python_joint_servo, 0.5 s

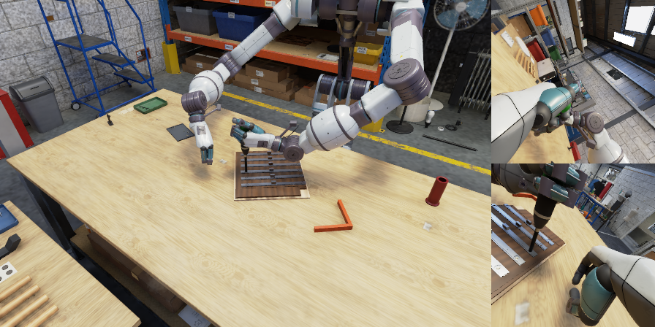R joints 43 45 -27 87 66 -60 -27, 734 -345 61, 1 0 -100, 77 64 1, 0, tips 24 43 133, 27 74 136, 8 54 93. L joints 91 15 -123 81 -100 -50 -86, 646 -250 224, -34 -91 22, -94 34 -4, 0, tips 86 -117 98, 31 -59 103, 7 -54 94. Torso joints 521. Base. Camera 1591 313 844, -70 -39 -60, -47 88 -3
right.servo_j([0.758, 0.778, -0.475, 1.515, 1.148, -1.054, -0.477])
right.gripper.move(0.000)
right.move_thumb(0.024, 0.043, 0.133)
right.move_index(0.027, 0.074, 0.136)
right.move_middle(0.008, 0.054, 0.093)
left.servo_j([1.597, 0.266, -2.152, 1.417, -1.740, -0.868, -1.507])
left.gripper.move(0.000)
left.move_thumb(0.086, -0.117, 0.098)
left.move_index(0.031, -0.059, 0.103)
left.move_middle(0.007, -0.054, 0.094)
torso.move(0.521)
base.move(0.000, 0.000, 0.000)

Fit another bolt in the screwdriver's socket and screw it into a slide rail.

right.servo_j([0.758, 0.777, -0.475, 1.512, 1.149, -1.054, -0.478])
right.move_index(0.027, 0.073, 0.135)
right.move_middle(0.009, 0.055, 0.092)
left.servo_j([1.590, 0.263, -2.153, 1.409, -1.744, -0.871, -1.504])
left.move_thumb(0.083, -0.118, 0.098)
left.move_index(0.031, -0.059, 0.099)
left.move_middle(0.007, -0.055, 0.090)
